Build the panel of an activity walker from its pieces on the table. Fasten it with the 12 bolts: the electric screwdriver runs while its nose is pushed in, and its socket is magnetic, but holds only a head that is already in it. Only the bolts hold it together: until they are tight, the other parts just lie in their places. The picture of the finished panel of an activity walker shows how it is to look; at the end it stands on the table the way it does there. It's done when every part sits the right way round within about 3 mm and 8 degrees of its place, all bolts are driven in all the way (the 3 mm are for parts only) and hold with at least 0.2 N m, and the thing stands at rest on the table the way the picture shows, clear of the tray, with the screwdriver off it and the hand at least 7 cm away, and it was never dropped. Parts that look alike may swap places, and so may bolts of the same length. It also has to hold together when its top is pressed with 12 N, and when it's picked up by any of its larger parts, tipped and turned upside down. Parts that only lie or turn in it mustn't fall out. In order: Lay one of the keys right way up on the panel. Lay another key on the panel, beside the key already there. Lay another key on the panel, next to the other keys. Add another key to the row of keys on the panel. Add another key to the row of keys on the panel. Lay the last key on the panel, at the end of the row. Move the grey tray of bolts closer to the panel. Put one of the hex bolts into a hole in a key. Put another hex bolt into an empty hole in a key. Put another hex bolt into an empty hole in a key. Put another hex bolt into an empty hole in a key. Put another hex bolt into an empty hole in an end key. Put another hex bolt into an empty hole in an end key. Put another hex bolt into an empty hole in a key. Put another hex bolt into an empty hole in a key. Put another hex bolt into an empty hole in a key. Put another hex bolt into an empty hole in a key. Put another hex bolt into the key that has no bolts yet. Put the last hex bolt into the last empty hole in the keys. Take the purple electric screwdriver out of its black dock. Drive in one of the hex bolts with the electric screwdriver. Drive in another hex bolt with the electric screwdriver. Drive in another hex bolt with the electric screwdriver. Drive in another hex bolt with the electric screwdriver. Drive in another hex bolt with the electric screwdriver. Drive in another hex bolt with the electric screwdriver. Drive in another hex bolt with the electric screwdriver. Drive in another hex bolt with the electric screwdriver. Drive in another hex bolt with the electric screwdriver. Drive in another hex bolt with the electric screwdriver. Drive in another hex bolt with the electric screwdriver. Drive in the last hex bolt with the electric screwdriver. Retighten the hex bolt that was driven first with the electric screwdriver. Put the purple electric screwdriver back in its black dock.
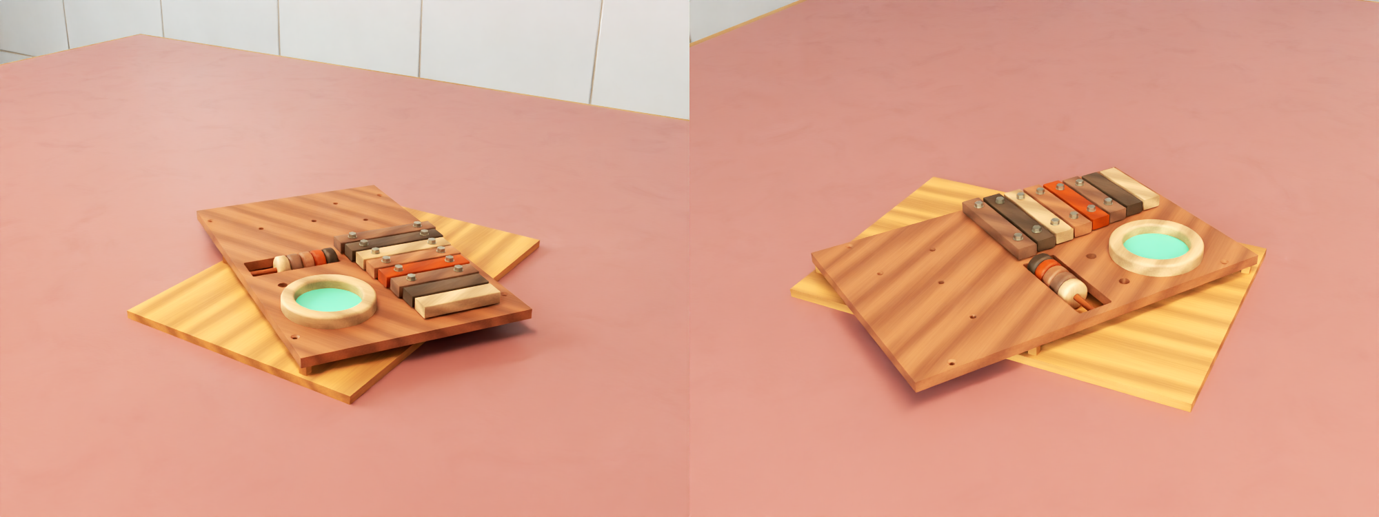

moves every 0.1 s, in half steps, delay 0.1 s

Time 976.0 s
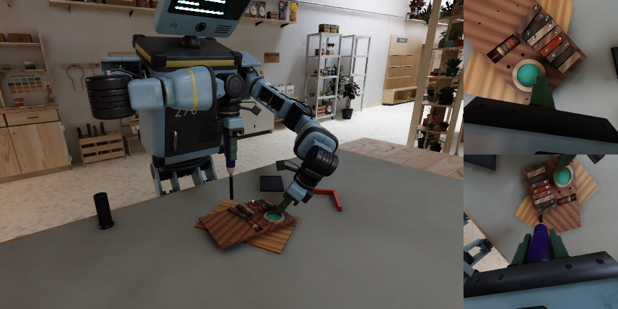C518 R497564442500600500539500408034e431510401 L534607433453585524545500589000e563544496

hold
hold
hold
hold
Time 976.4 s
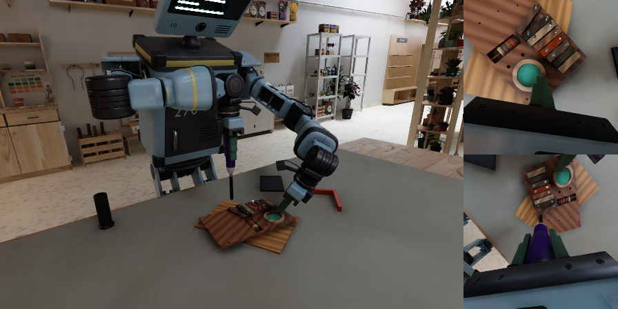C518 R497564442500600500539500408034e431510401 L534607433453585524545500589000e563544496

hold
hold
hold
hold
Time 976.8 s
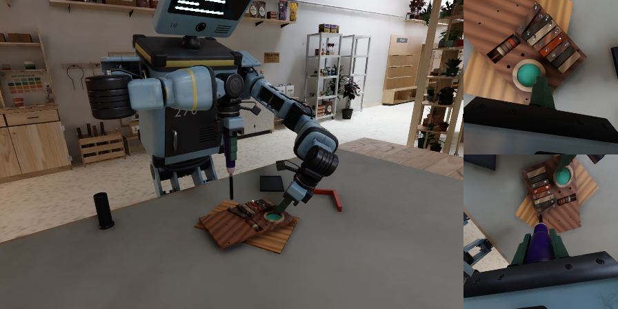C518 R497564442500600500539500408034e431510401 L534607433453585524545500589000e563544496

hold
hold
hold
hold
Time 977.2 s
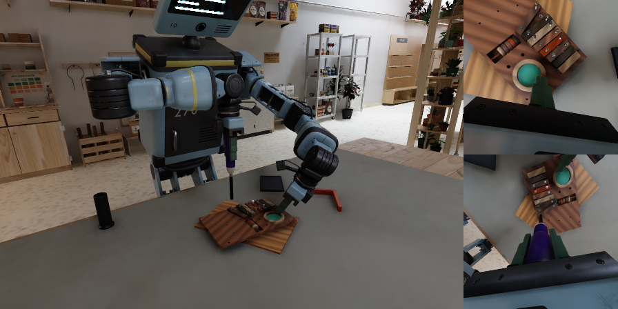C518 R497564442500600500539500408034e431510401 L534607433453585524545500589000e563544496

hold
hold
hold
hold
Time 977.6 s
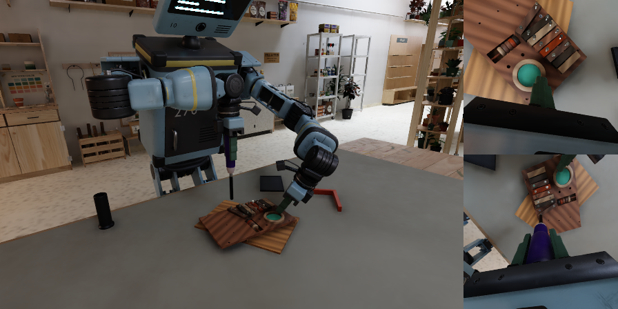C518 R497564442500600500539500408034e431510401 L534607433453585524545500589000e563544496

hold
hold
hold
hold
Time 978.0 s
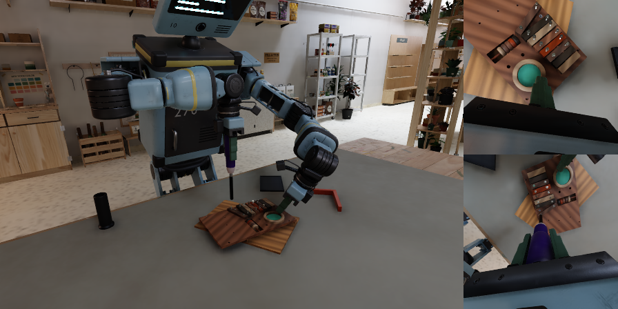C518 R497564442500600500539500408034e431510401 L534607433453585524545500589000e563544496

hold
hold
hold
hold
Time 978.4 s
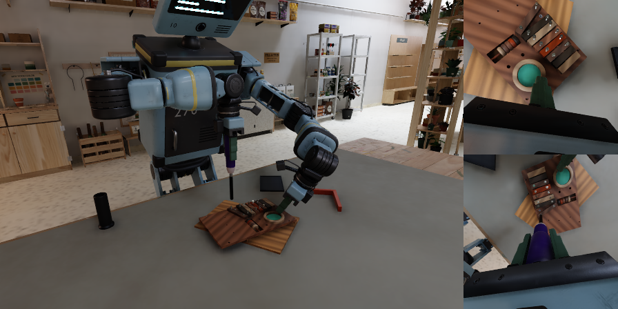C518 R497564442500600500539500408034e431510401 L534607433453585524545500589000e563544496

hold
hold
hold
hold
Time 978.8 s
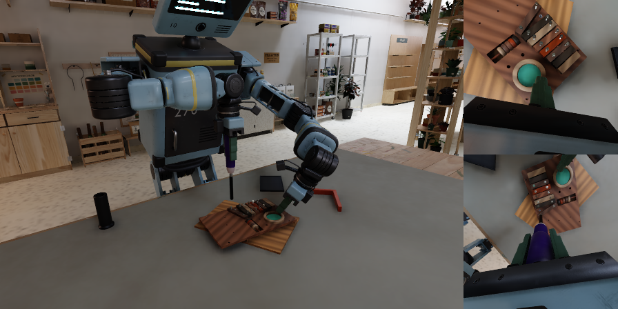C518 R497564442500600500539500408034e431510401 L534607433453585524545500589000e563544496

hold
hold
hold
hold
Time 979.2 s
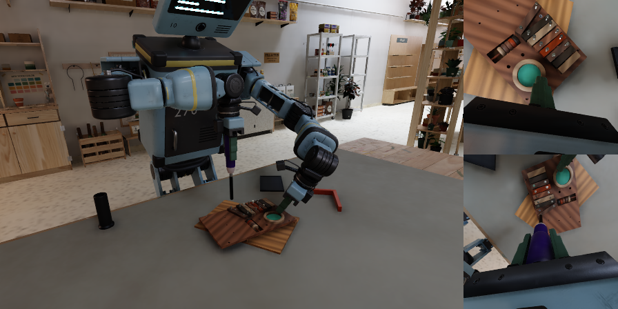C518 R497564442500600500539500408034e431510401 L534607433453585524545500589000e563544496

hold
hold
hold
hold
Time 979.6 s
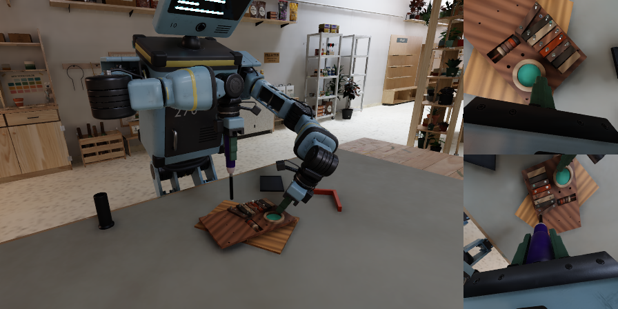C518 R497564442500600500539500408034e431510401 L534607433453585524545500589000e563544496

hold
hold
hold
hold
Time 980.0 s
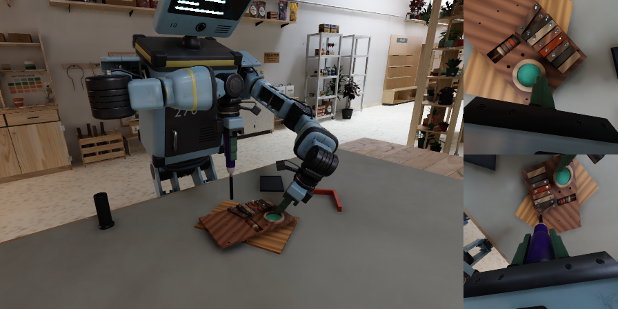C518 R497564442500600500539500408034e431510401 L534607433453585524545500589000e563544496

hold
hold
hold
hold
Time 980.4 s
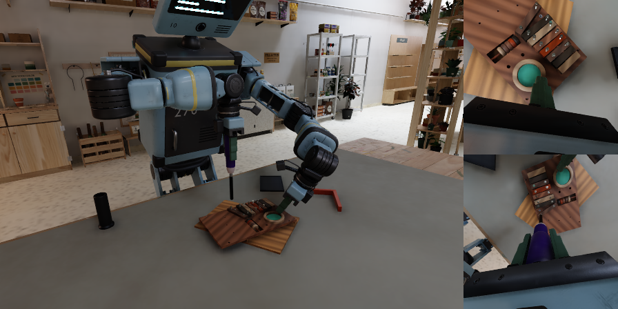C518 R497564442500600500539500408034e431510401 L534607433453585524545500589000e563544496

hold
hold
hold
hold
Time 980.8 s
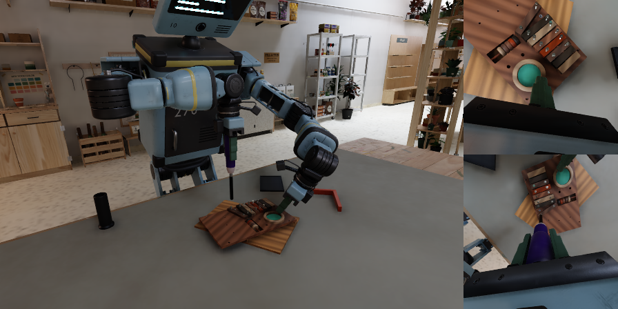C518 R497564442500600500539500408034e431510401 L534607433453585524545500589000e563544496

hold
hold
hold
hold
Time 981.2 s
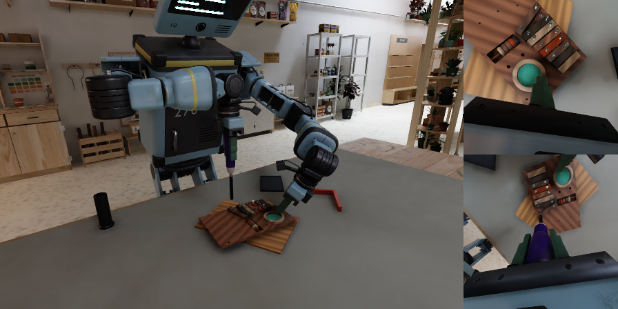C518 R497564442500600500539500408034e431510401 L534607433453585524545500589000e563544496

hold
hold
hold
hold
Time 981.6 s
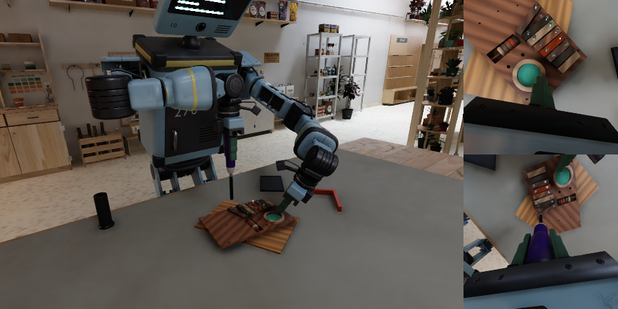C518 R497564442500600500539500408034e431510401 L534607433453585524545500589000e563544496

hold
hold
hold
hold
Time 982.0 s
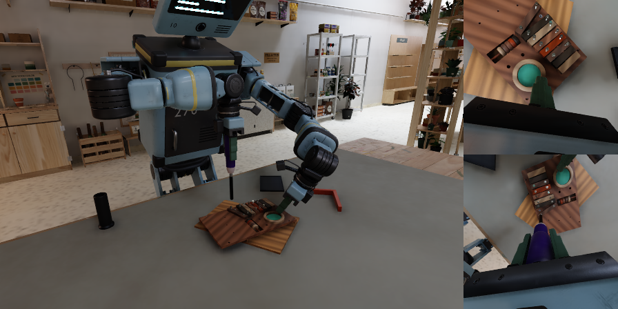C518 R497564442500600500539500408034e431510401 L534607433453585524545500589000e563544496

hold
hold
hold
hold
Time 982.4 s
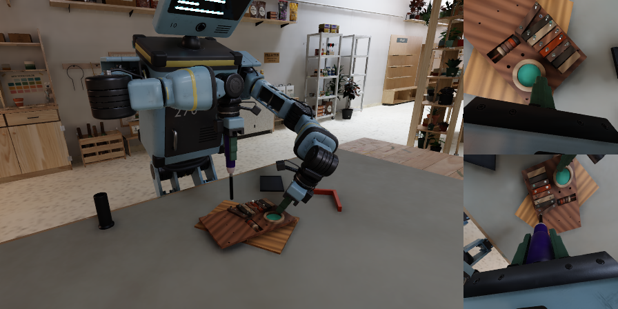C518 R497564442500600500539500408034e431510401 L534607433453585524545500589000e563544496

hold
hold
hold
hold
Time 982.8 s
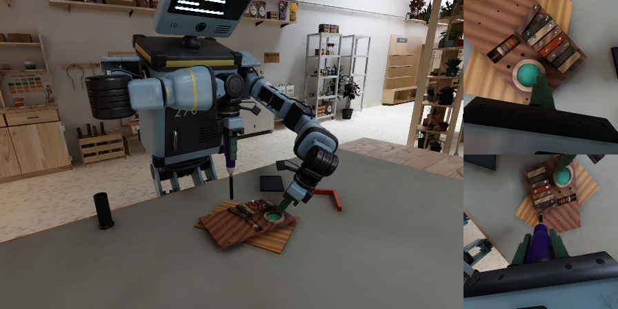C518 R497564442500600500539500408034e431510401 L534607433453585524545500589000e563544496

hold
hold
hold
hold
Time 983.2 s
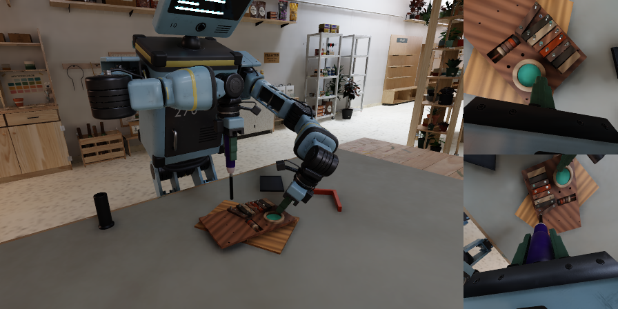C518 R497564442500600500539500408034e431510401 L534607433453585524545500589000e563544496

hold
hold
hold
hold
